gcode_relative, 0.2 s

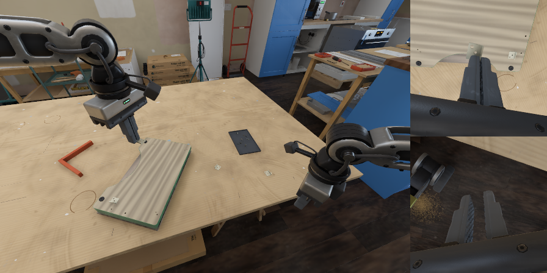R 341 -238 85, -4 2 -100, 78 -63 -4, 14. L 406 207 230, 0 0 -100, -94 33 0, 1. Base. Head 4 42. Camera 123 6 498, 74 5 -67, 7 -100 0

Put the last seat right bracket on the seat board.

T2 G91 G1 X13.9 Y-0.1 Z-10.4 A0.0 B-0.4 C16.2 S0.2
